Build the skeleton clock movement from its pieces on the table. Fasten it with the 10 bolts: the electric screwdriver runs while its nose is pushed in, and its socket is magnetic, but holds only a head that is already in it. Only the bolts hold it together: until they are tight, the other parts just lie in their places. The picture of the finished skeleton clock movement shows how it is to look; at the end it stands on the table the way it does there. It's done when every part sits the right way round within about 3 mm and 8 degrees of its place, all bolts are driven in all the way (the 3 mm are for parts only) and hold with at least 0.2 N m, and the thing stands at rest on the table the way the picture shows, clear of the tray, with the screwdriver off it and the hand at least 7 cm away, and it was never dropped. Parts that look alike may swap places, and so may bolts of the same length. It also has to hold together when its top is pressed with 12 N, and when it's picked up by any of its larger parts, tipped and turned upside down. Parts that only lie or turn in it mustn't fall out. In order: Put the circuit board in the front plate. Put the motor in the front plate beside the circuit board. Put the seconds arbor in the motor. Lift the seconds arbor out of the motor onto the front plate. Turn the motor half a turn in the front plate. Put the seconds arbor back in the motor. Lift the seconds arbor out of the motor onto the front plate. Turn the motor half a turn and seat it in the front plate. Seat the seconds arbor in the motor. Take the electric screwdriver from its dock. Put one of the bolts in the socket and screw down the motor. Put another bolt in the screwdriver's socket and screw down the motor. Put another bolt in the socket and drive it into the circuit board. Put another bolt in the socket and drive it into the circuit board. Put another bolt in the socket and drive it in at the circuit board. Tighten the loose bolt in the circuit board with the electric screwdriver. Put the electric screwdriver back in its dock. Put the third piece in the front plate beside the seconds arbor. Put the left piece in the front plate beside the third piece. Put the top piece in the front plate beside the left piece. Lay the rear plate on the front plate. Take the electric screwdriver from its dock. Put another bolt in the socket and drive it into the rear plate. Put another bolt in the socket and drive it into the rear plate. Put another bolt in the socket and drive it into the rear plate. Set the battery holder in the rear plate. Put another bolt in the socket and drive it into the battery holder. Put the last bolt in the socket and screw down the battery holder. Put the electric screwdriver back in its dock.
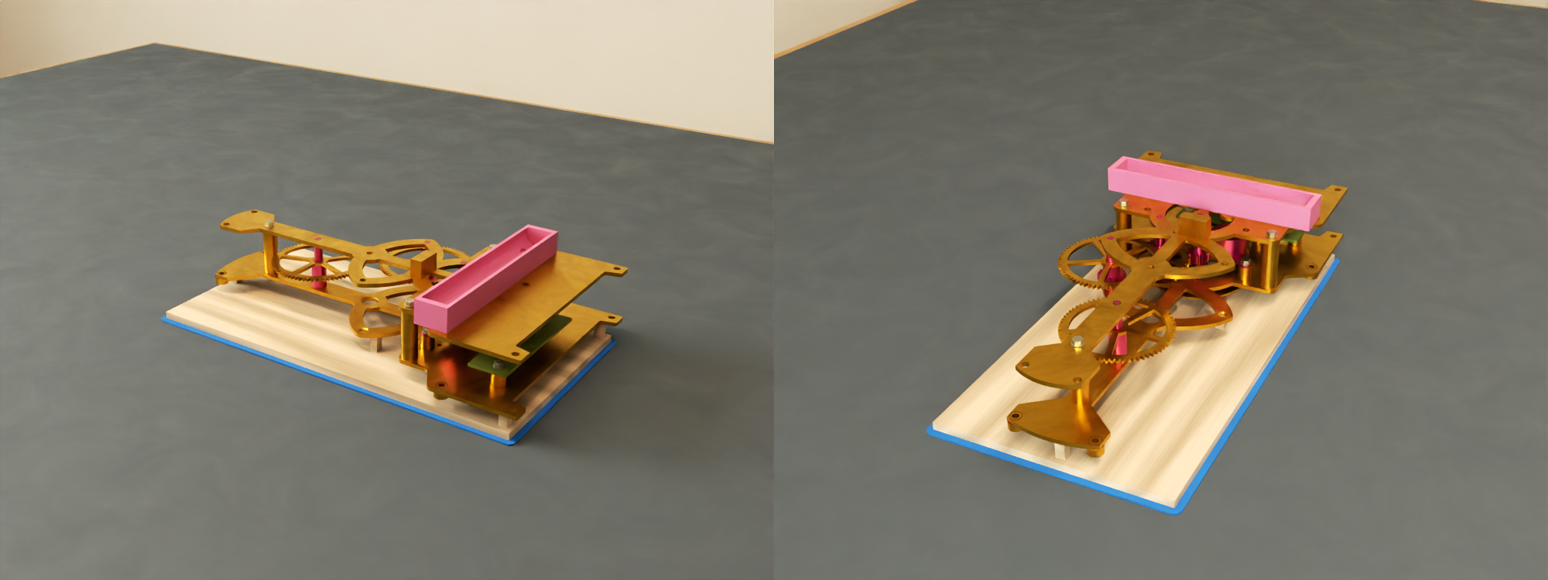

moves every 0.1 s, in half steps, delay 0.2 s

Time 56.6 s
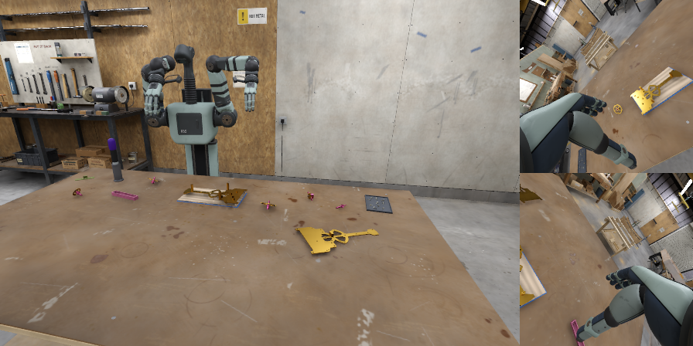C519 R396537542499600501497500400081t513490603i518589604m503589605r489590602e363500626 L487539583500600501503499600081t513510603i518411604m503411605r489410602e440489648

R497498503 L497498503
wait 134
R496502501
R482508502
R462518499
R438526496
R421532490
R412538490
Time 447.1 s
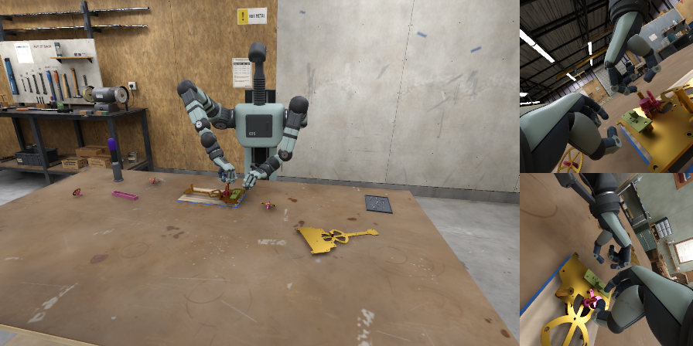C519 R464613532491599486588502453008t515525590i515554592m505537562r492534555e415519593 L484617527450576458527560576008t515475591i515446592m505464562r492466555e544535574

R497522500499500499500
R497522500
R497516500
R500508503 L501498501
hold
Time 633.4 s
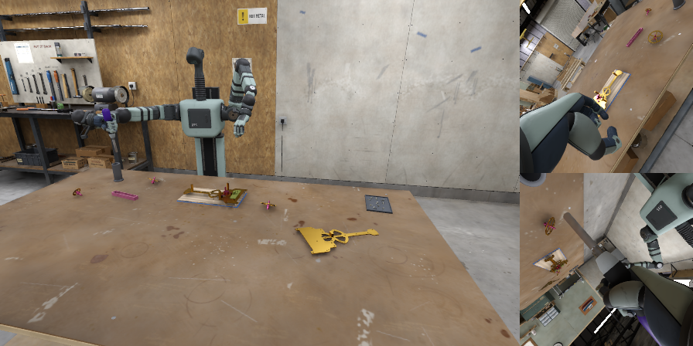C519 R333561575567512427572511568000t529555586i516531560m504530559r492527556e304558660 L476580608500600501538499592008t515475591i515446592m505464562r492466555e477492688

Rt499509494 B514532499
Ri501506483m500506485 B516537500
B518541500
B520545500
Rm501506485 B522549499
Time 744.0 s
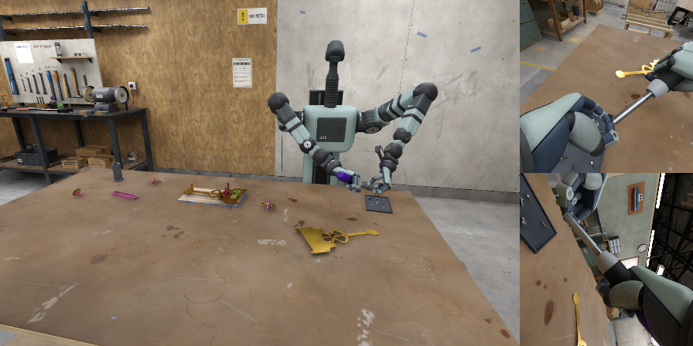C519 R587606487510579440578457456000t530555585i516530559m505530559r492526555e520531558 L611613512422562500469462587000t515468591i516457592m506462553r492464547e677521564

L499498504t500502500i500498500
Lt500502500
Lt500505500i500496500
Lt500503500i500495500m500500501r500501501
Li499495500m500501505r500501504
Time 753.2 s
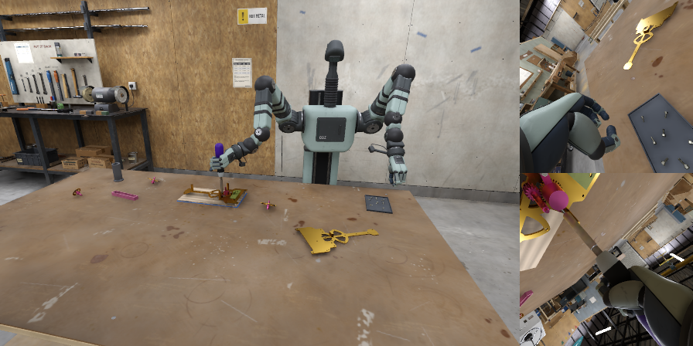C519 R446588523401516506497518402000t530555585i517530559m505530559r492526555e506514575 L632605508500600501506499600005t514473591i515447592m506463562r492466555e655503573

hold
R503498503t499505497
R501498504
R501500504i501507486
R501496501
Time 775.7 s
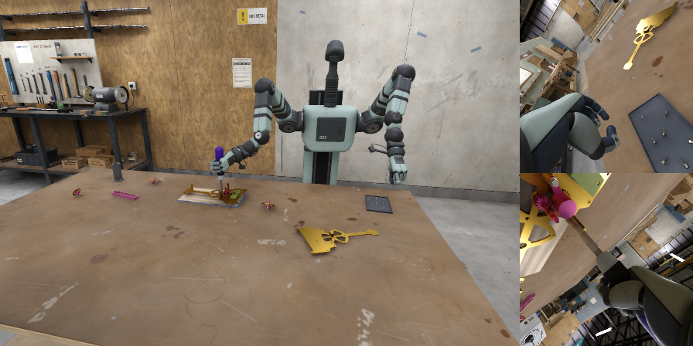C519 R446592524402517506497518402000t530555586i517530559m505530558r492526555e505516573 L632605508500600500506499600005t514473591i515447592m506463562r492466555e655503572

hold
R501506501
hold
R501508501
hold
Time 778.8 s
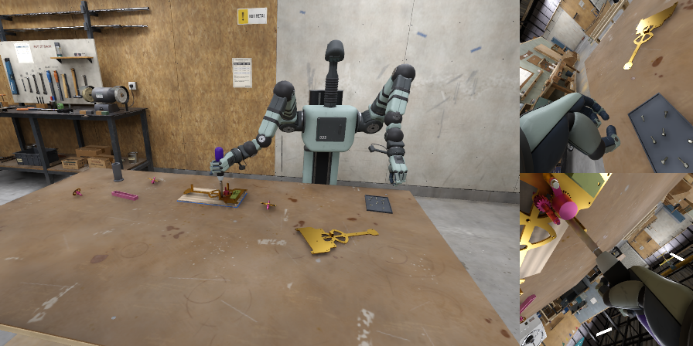C519 R446593524402517506497517402000t530555586i517530559m504530559r492526555e526519563 L632605508500600500506500600005t514473591i515447592m506463562r492466555e655503572

Rm501506486
hold
hold
Rt498503499
hold
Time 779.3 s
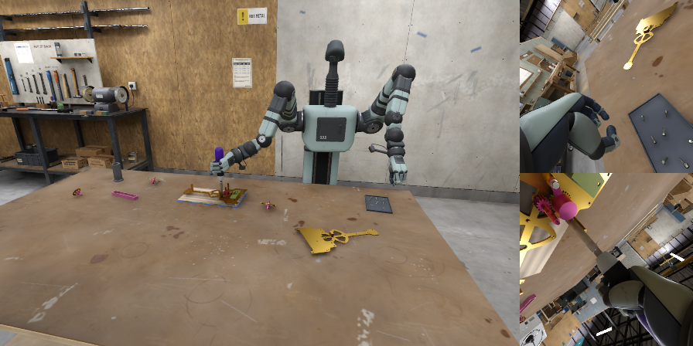C519 R446593524402517506497518402000t530555584i517530559m505530559r492526555e526519563 L632605508500600501506499600005t514473591i515447592m506463562r492466555e655503572

hold
hold
hold
hold
hold
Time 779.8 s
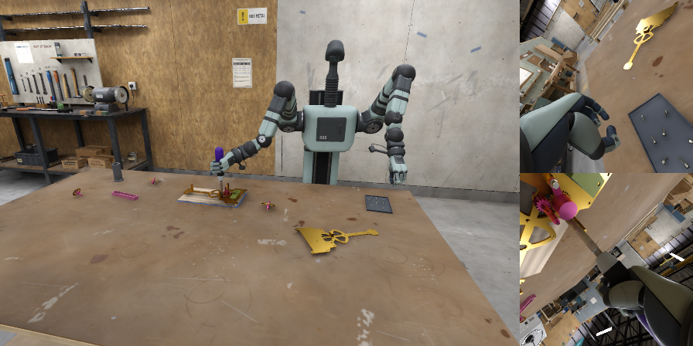C519 R446593524402517506497518402000t530555586i517530559m505530559r492526555e526519563 L632605508500600501506499600005t514473591i515447592m506463562r492466555e655503572

Rt499503499r499511488
hold
hold
hold
hold
Rt499504497
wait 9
Rt498504498
hold
hold
Ri501507487
hold
hold
hold
hold
hold
hold
hold
Rt499503498
hold
hold
hold
hold
hold
Rm502506486
hold
hold
Rt498503499
Ri502507487m501506486
hold
hold
hold
hold
hold
R500500503m500506486 L499500501500498500500
R500484503 L497502503499494501500
R503458503t499503497 L497504503497488503500
R504426501t499503498 L499506501496482504500
R521412498497494497500t498502499 L500508503496480504500
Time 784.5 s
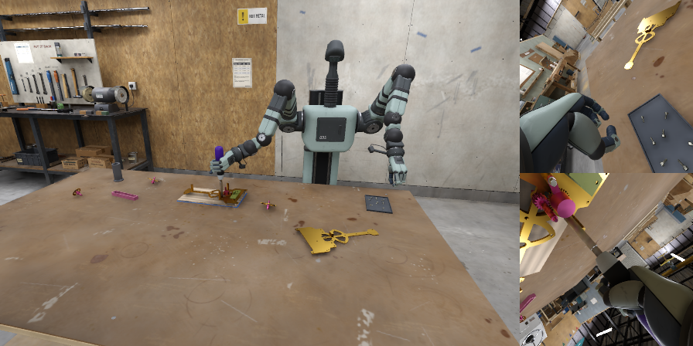C519 R446589524402516506497518402000t530555586i517530559m504530559r492526555e527516565 L631606507499600500501500600005t514473591i515447592m506463562r492466555e654503572

R548430488494480486500 L500510503496478504500
R567460476491468475500 L497512500496476507500
R581486470490462471500e474452567 L496512499496474507500
R590498467489458468500t498502499 L494512500494474506500
R593504464489456465500t499501499 L496512501494474506500
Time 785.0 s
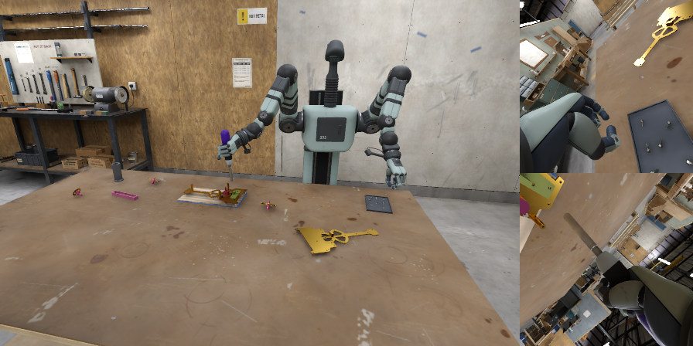C519 R459576518406530485519511402000t530554586i517530559m504530559r492526555e529500582 L630609507494600496479503598005t514473591i515447592m506463562r492466555e648504569

R594500466488456466500 L497512503496474504500
R591498466488456466500 L499510501496476504500
R591498466488456466500i501508488 L497510503494476506500
R588500466488456466500 L497512503494476506500
R584500464489456468500 L496512501496476507500
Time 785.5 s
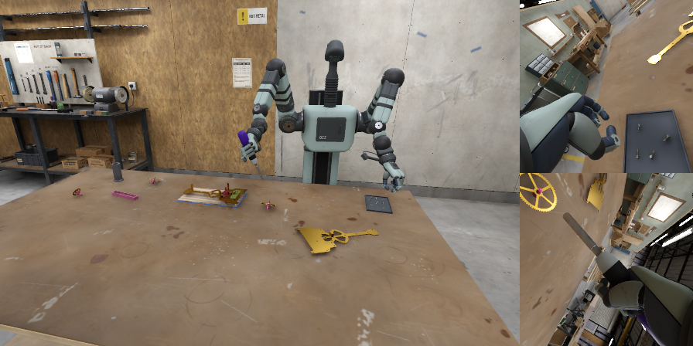C519 R485577507432551448556490418000t530554586i517530559m504530559r492526555e515497593 L629612507491599489457505590005t514473591i515447592m506463562r492466555e640507566

R585504460491454466500 L496512501497474506500
R585506460489454465500 L496510501496474504500
R583502463488456466500 L497512503494476506500
R583500463488456466500 L497512503494476506500
R587500464488456466500 L499512501496474507500
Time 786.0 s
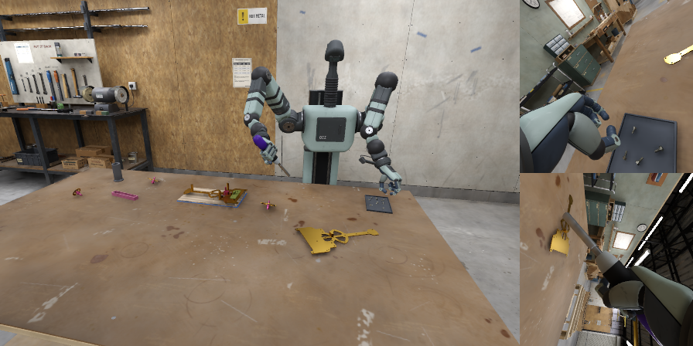C519 R508579495475558423577464447000t530554586i517530559m505530559r492526555e499507589 L627615507488598483437506577005t514473591i515447592m506463562r492466555e633511563

R586502463491456466500 L500514500497476506500
R585500460491456466500 L499520501496478504500
R580500463489458468500 L497524503496482504500
R567502473491466475500 L499524504
R553504482494474480500 L500520503
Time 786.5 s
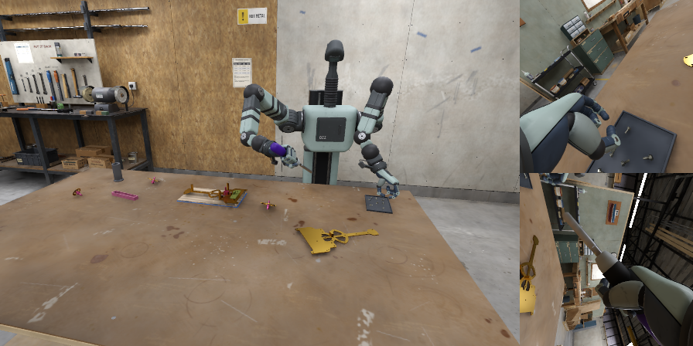C519 R532579484524550417576437484000t530554586i517530559m505530559r492526555e493527574 L626620507488597477422504562005t514473591i515447592m506463562r492466555e628516560

R539502488495482485500 L503514503
R525502491497488489500 L501508501
L501504501
R504496501500498500500
hold
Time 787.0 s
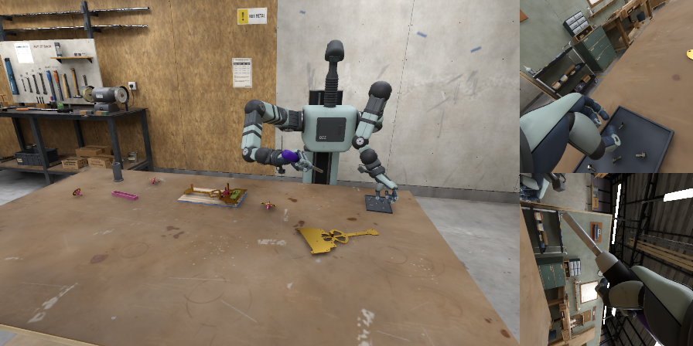C519 R541580480542543420569428498000t530554586i517530559m505530559r492526555e495539567 L626624506488597477421504561005t514473591i515447592m506463562r492466555e627519558

R503496503m501506486 L500498503500498500500
hold
L501500501
hold
hold
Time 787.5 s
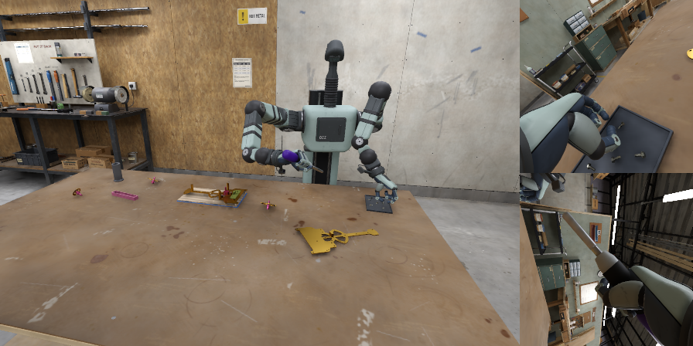C519 R541580480542543420569428498000t530554586i517530559m505530559r492526555e495539567 L626624506488597477421504561005t514473591i515447592m506463562r492466555e626520558

hold
hold
hold
hold
hold
Ri501508489
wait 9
Ri502508489
Rm500506486
hold
L499502499499504501500
L494508494499510501500
Ri501508489 L494516494500512500500
L497524494500510500500
L497520497
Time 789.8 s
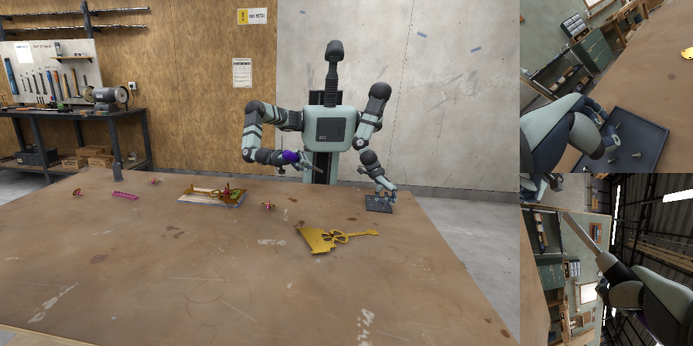C519 R541580480542543420569428498000t530554586i517530559m504530559r492526555e495539567 L625626505486596478424504565005t514473591i515447592m506463562r492466555e627521557

L500508500
hold
hold
hold
L501500501
L501502501
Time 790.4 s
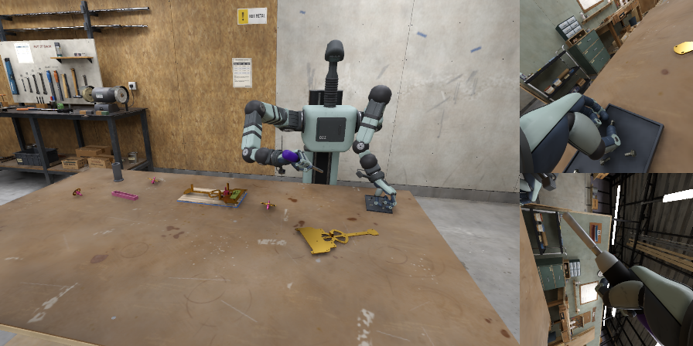C519 R541580480542543420569428498000t530554586i517530559m504530559r492526555e495539567 L624629505486596478426504567005t514473591i515447592m506463562r492466555e626523556

L501504504500502500500
Rm501506486 L501504504
L501504501
Lt500501500
hold
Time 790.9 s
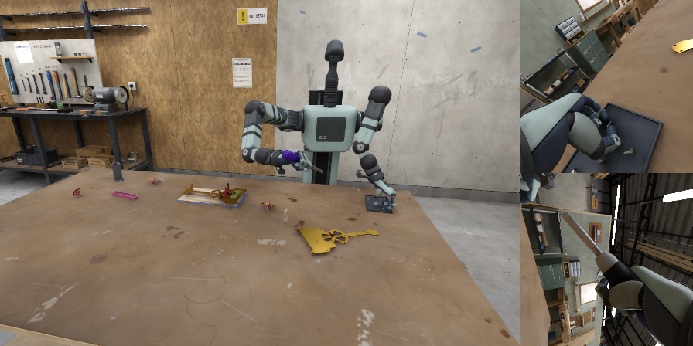C519 R541580480542543420569428498000t530554586i517530559m505530559r492526555e495539567 L624630505486596478426504567005t514473590i515447592m506463562r492466555e626524556

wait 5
Lt501501502
Lt500499501i500503500
L503500503t500496501i500505500
Li500506500
Li501506499
Lt500497500i501506499m499500501
hold
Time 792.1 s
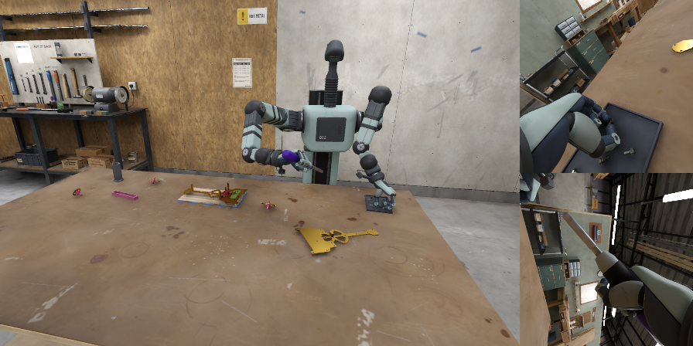C519 R541580480542543420569428498000t530554586i517530559m505530559r492526555e495539566 L624630505485596478426504567000t515470590i515452592m506463562r492466555e626524556

Lt500497500
Lt500501500i499500500
Lt500499499i500502499m500500499
Lt500498498i501504498m500500497r500500498
hold
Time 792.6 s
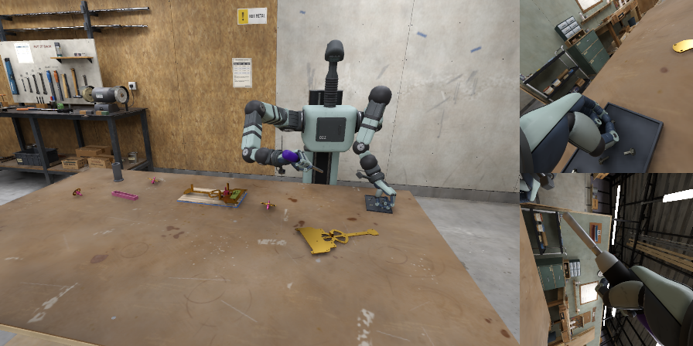C519 R541580480542543420569428498000t530554586i517530559m505530559r492526555e495539567 L625630505486596478426504567000t515468590i516457592m505463562r492466555e626524555

Lt500496498i501504497m500500497r500500497
Lm500500497
Lr500500498
Lm500500497r500500498
Lr500500498
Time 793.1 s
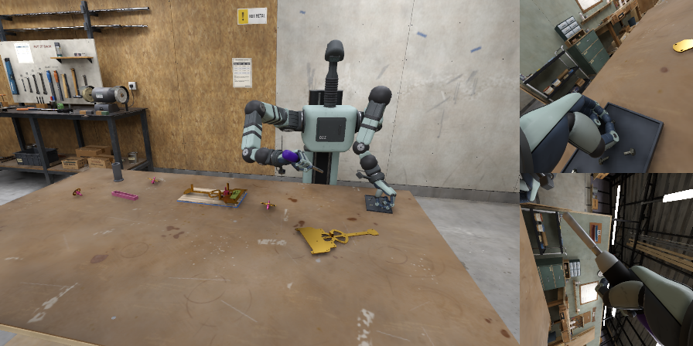C519 R541580480542543420569428498000t530554586i517530559m505530559r492526555e495539567 L625630505486596478426504567000t515468590i516457591m505463557r492466551e626524555

L501500501i500505498m500500498r500500498
Lm500500498r500500498
Rm500506486 Lm500500498r500499498
Lm500499498
hold
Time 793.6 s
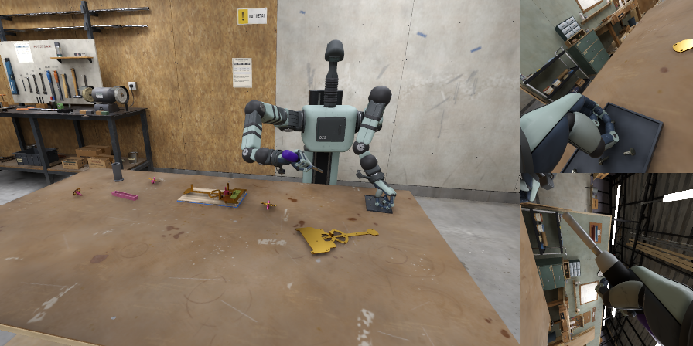C519 R541580480542543420569428498000t530554586i517530559m504530559r492526555e495539567 L625630505486596478426504567000t515468590i516457592m505463554r492466548e626524555

Lr500499499
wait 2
Lr499499499
Lt501495498i501505497
Lt501491496i502508494m500500501r500500501
L501498501t502488494i503511492r500500501
L501494501
L501492501m500500499
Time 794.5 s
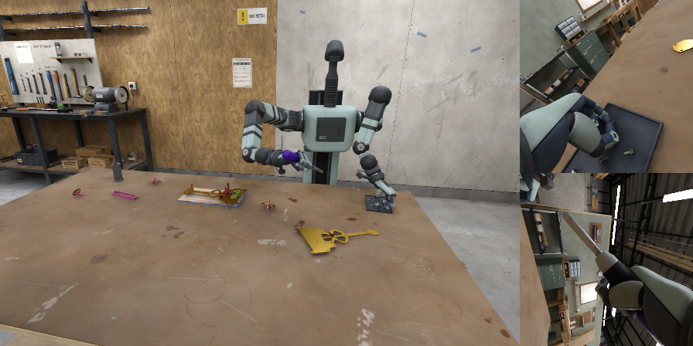C519 R541580480542543420569428498000t530554586i517530559m504530559r492526555e495539567 L624630505486596478426504567000t515468590i516457591m505462553r491464547e626524556

Lr500500499
hold
hold
Li503512491
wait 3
R506498503m501507487 L501492504
R513500504 L501480504
R520504505 L501476504500500503500
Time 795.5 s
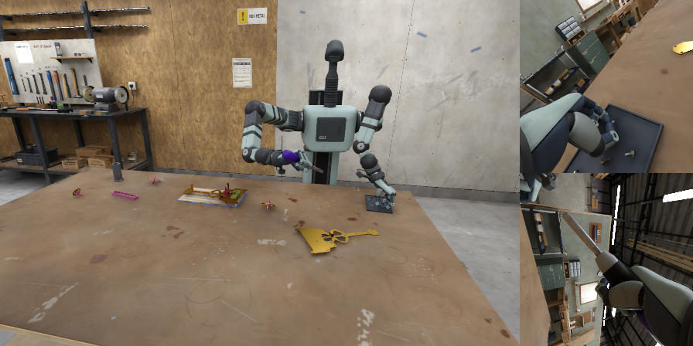C519 R541580480542543420569428498000t530554586i517530559m504530559r492526555e495539566 L624629505486597478426504567000t515468590i516457592m505462552r491464547e626523556

R526508505 L499478504500504508500
R534510505501498501500 L496482504500506514500
R540510505 L493484507500508517500
R545514505 L492488509500510520500
R551518505 L489488509500512523500
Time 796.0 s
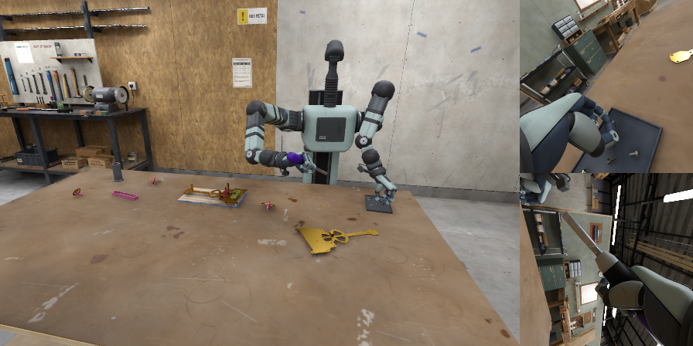C519 R548582480543543421569428498000t530554586i517530559m505530559r492526555e498539564 L623624505478595479428499570000t515468590i516457592m505462552r491464547e633517558

R554520505 L490488507500512523500
R554518505 L490488507500512523500
R554518505 L490486507502512524500
R554518505 L487486507502512524500
R557522505503498500500 L487486507500514523500
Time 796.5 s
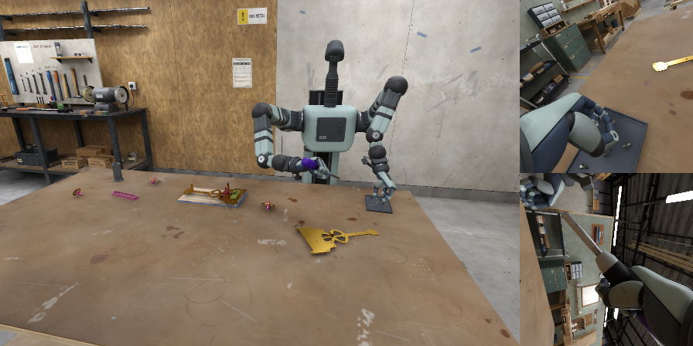C519 R562589480543543421569428498000t530554586i517530559m505530559r492526555e505542559 L619620507455588484439483577000t515468590i516457592m505462552r491464547e648514560

R555522506 L489486509500514523500
R555518506 L489486509501512525500
R555516509 L489486512502512524500
R551514510 L489486512500512523500
R544512509 L487486507500510520500
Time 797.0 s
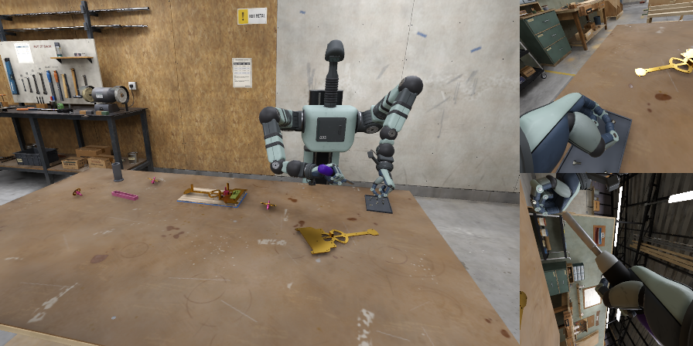C519 R576594481544544421569428498000t530554586i517530559m505530559r492526555e513546555 L615617509437577491452471583000t515468590i516457592m505462552r491464547e664515562

R535510506 L490490507500508517500
R531508508 L490492507500508514500
R524506509 L493492507500506511500
R519506510 L496492504502506510500
R513506510 L496494504500504508500
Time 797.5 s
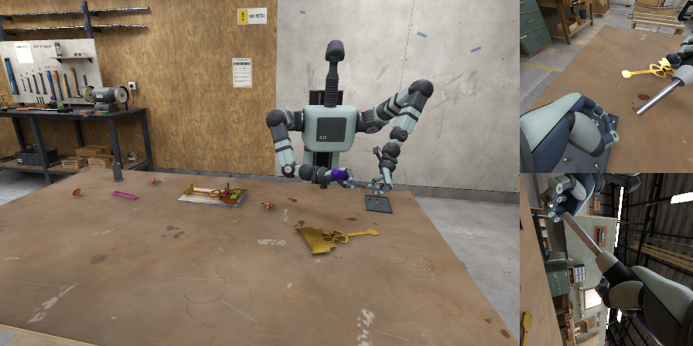C519 R587598482544544421569428498000t530554586i517530559m505530559r492526555e519548553 L612614511425567497465464586000t515468590i516457592m505462552r491464547e673519564

R509504508 L497494503500502506500
R506502508e499512499 L497496503500502503500
hold
L499496504
Rm500506486 L500498503
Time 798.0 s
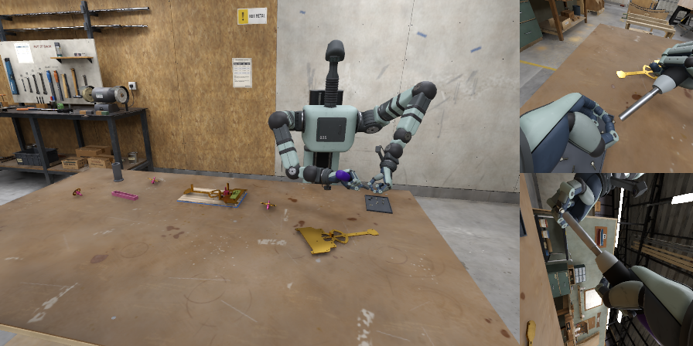C519 R590600484544544421569428498000t530554586i517530559m505530559r492526555e519550552 L611613511422562500469462587000t515468590i516457592m505462552r491464547e676520564

L500498503
hold
hold
hold
hold
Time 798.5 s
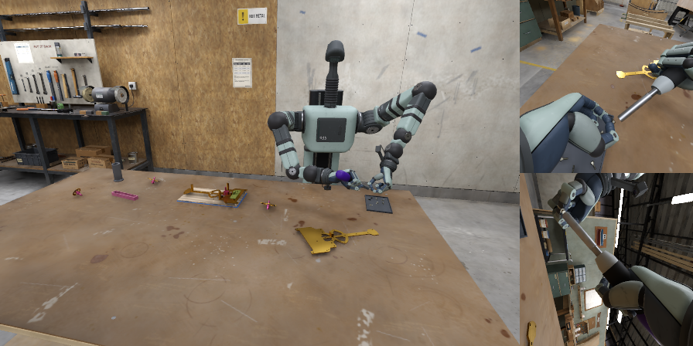C519 R590600484544544421569428498000t530554586i517530559m504530559r492526555e519550552 L611612512422562500469462587000t515468590i516457592m505462552r491464547e676520565

hold
hold
hold
hold
Lt501489494
hold
Rr499511489
hold
hold
Ri501509490
hold
hold
Ri501508489
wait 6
Rm501507487
hold
R503496503r499511488
R507498504i502508489
R509498505
R507500507
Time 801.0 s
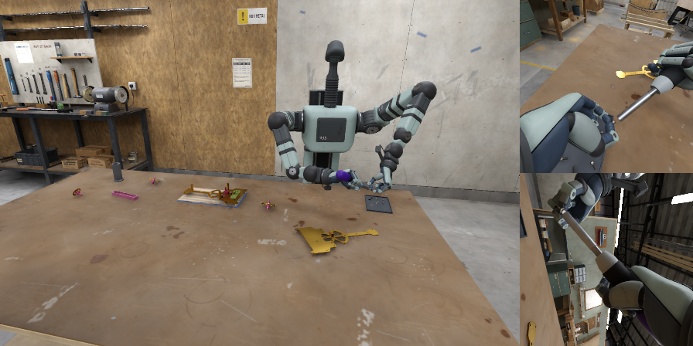C519 R591600484544544421569428498000t530554586i516530559m505530559r492526555e520550552 L611612512422562500469462587000t515468590i516457592m505462552r491464547e676520565

R504500507
hold
R501498504
R501498504
R501498504
R500498506
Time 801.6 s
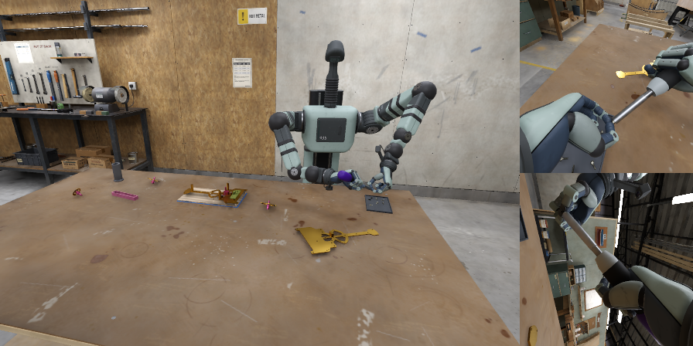C519 R592600484544544421569428498000t530554586i517530559m505530559r492526555e521550552 L612613512422562500469462587000t515468590i516457592m505462552r491464547e676520565

R499498507i501508488
R499500507
R499502504
R499502501m500506486
R500500500
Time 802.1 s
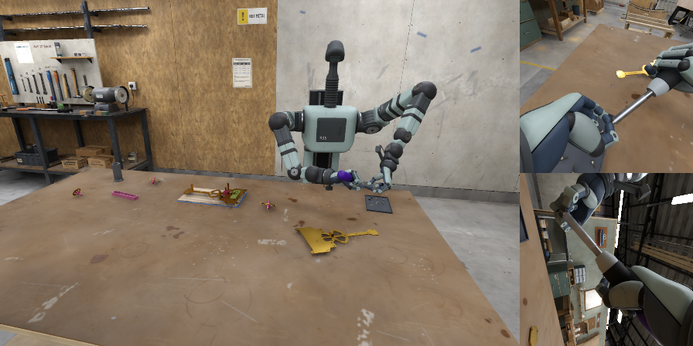C519 R592601485544544421569428498000t530554586i517530559m505530559r492526555e521550552 L612613512422562500469462587000t514468590i516457592m505462552r491464547e676520565

R501500499
hold
R501498501499500501500
R503496503
R503494503
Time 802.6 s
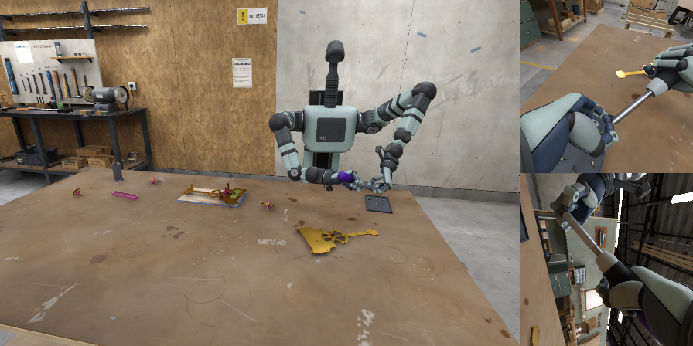C519 R592601484544544422569427498000t530554586i517530559m504530559r492526555e521551552 L612613512422562500469462587000t514468590i516457592m505462552r491464547e676520565

hold
R501494504
R500494506
R497496509
hold
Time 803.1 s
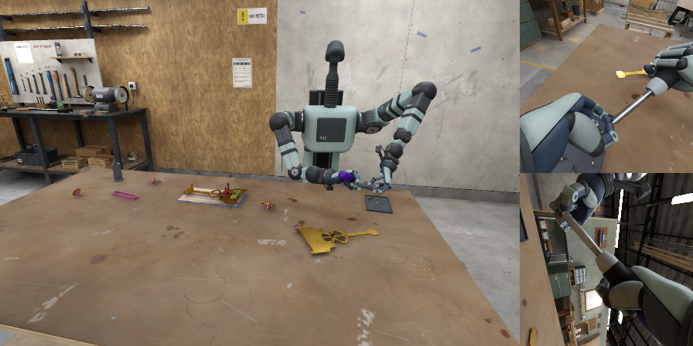C519 R592600484544544422569428498000t530554586i517530559m504530559r492526555e521550552 L612613512422562500469462587000t514468590i516457592m505462552r491464547e676520565

R499498504
R499500504
R499502501
Rm501506487
R501498501
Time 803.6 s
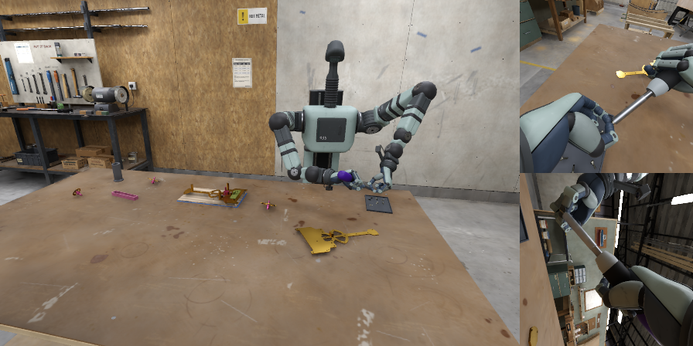C519 R592601485544544422569428498000t530554586i517530559m504530559r492526555e521551552 L612613512422562500469462587000t514468590i516457592m505462552r491464547e676520565

hold
Rr498511488
R501496504
Li503512490
hold
Rr499511488
hold
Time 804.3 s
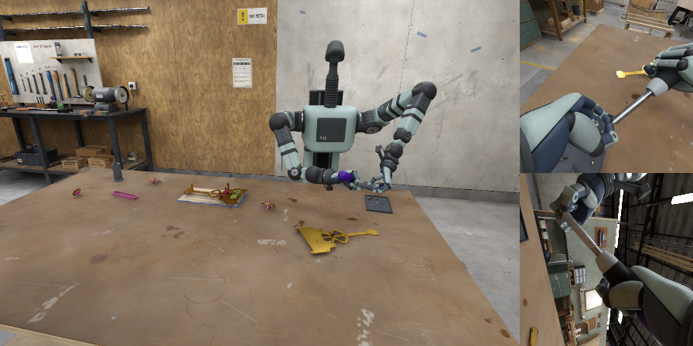C519 R592601485544544422569428498000t530554586i517530559m505530559r493526555e521550552 L612613512422562500469462587000t514468590i516457592m505462552r491464547e676520565

hold
hold
hold
Rr500511488
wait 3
R501498501504502504500
R496502504513510510500
R493504507522516515500r499511488
R492506509526518519500
R495506509526518519500 Lt503489494
R492508509527518518500
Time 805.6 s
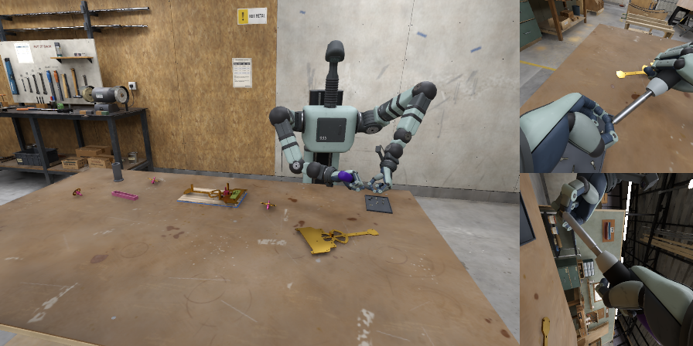C519 R591602485533558426575436482000t530554586i517530559m505530559r493526555e522541554 L612613512422562500469462587000t514468590i516457592m505462552r491464547e676520565

R492506509527518518500
R492502511526518519500
R493500510522514518500
R496500507513508510500
R499498504
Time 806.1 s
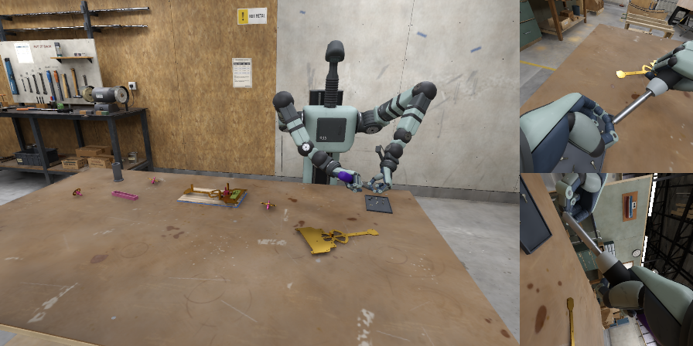C519 R588605487511578439579456457000t530554586i517530559m505530559r493526554e526527558 L612612512422562500469462587000t515468590i516458591m505462552r491464547e676520565

hold
hold
Rr498511488
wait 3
Rm500507487r499511489
hold
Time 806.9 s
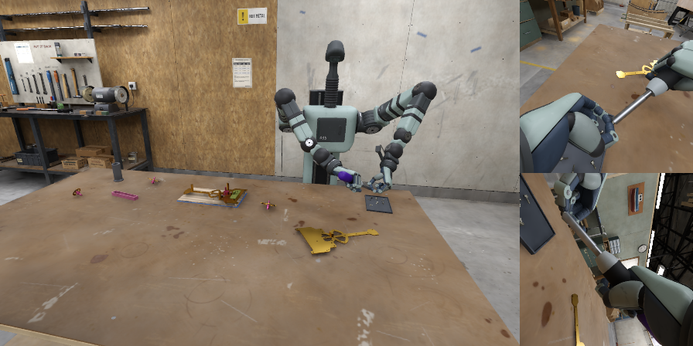C519 R588605487510579440579457456000t530554586i517530559m504530559r492526554e526526559 L612612512422562500469462587000t515468590i516458591m505462552r491464547e676520565

hold
R500498506503502503500
R497500509511508508500
R495502511519512512500
R493502510523514517500
R492502511523516517500e528480508
R492504511523516517500
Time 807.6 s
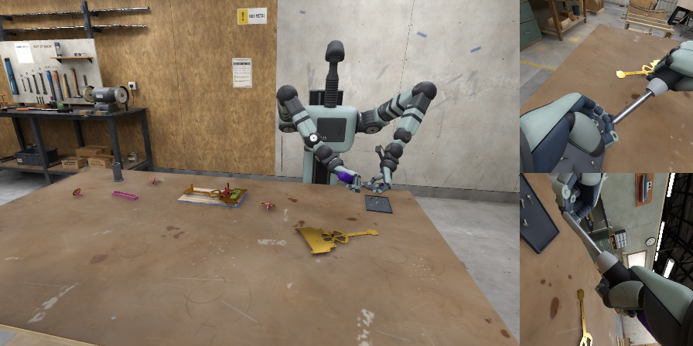C519 R586606488500586450578469446000t530554586i517530559m504530559r492526554e530522561 L612613512422562500469462587000t515468590i516458591m505462552r491464547e676520565

R492502509523514517500
R492498511523514519500r500511489
R492498511520514517500
R495498509510508510500
hold
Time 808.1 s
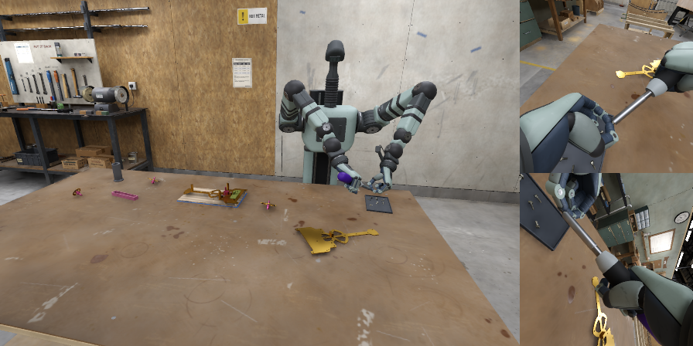C519 R584608491480594471571494430000t530554586i517530559m504530559r493526554e538518563 L612612512422562500469462587000t515468590i516458591m505462552r491464547e676520564

R497496503500500503500
R497496503r499511489
Ri501508489
hold
Li503512491
